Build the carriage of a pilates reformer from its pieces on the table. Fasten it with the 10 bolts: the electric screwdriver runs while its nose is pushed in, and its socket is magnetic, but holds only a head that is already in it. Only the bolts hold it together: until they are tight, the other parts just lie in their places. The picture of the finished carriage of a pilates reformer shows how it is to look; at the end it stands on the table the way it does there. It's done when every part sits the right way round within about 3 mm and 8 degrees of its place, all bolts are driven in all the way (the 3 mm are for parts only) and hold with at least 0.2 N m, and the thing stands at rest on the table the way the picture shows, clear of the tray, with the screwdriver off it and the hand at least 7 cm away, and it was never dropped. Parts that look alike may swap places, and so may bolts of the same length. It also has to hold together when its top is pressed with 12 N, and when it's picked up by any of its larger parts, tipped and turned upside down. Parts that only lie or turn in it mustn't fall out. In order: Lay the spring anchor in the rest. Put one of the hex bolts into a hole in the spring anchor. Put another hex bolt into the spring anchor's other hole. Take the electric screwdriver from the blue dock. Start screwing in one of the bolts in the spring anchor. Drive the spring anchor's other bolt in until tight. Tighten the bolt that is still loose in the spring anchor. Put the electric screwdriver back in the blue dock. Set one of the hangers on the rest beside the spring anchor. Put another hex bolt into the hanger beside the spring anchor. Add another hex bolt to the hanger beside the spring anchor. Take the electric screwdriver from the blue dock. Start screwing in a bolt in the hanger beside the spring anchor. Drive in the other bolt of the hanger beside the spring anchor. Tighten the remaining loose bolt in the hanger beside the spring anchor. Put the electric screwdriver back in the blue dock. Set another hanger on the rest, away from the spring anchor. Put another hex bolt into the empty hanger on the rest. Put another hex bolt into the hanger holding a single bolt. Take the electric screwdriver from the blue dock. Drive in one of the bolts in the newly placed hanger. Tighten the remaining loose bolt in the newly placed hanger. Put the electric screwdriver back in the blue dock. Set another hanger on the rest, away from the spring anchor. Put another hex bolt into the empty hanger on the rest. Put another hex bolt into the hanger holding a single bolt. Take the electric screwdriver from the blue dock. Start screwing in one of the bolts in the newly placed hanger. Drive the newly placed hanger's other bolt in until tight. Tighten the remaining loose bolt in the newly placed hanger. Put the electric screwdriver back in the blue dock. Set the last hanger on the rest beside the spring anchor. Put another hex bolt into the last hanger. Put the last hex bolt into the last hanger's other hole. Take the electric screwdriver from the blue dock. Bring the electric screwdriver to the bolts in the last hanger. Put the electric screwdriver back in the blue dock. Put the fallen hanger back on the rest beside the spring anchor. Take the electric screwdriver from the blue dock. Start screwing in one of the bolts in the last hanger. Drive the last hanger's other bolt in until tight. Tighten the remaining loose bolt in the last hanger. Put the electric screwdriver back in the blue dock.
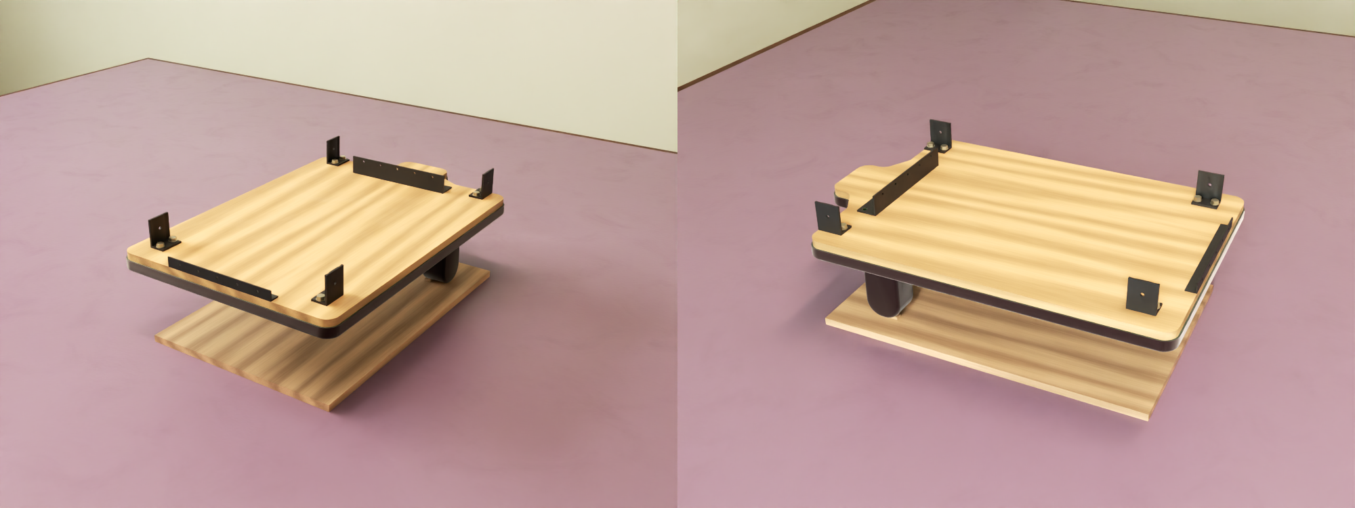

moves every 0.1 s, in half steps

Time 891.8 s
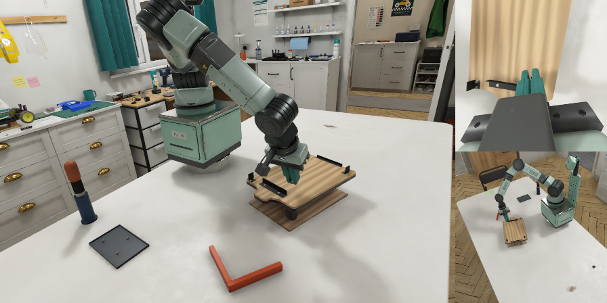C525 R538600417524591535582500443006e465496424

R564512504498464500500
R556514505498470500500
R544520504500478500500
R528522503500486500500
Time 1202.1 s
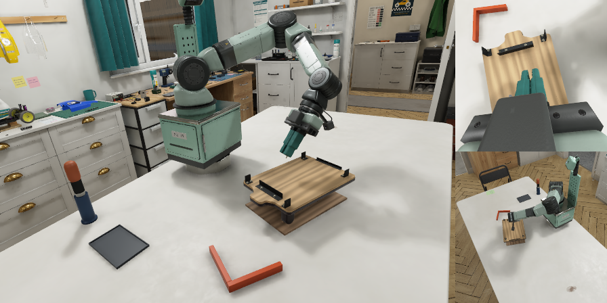C525 R534591436446579473454500589006e549508525

R494502483510530479500
R494502483508530479500
R494504483508530479500
R494506483506530476500
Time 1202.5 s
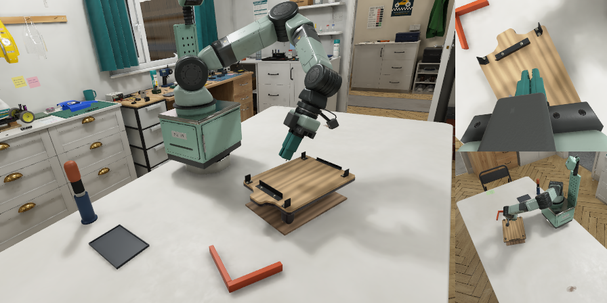C525 R532591433455589489475500597006e549502512

R494506483506530476500
R493504485504530476500
R493504485502530476500
R496506484500530476500
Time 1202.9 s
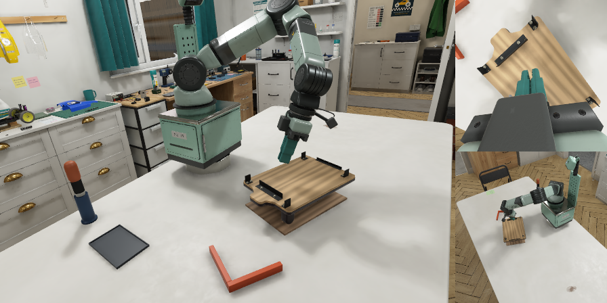C525 R531592429470595499497500600006e546496502

R496506484500530476500
R496508484500530476500
R498508484498530478500
R498508484496530478500
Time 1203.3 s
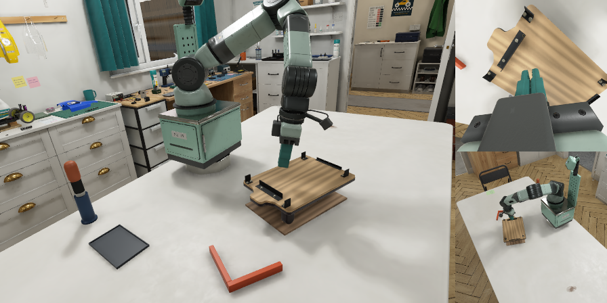C525 R530594426484599503516500599006e543491493

R498508484494532477500
R498506484494532479500
R496506482495534485500
R498506482497536492500e503512486
